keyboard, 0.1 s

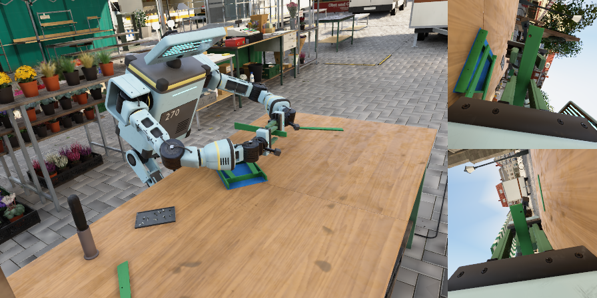R 177 564 1361, 58 0 82, 0 100 0, 42. L 154 564 1403, -58 0 -81, 0 -100 0, 26. Base. Camera 1484, -4 41 91, 100 9 0

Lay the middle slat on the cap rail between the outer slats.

L> x25
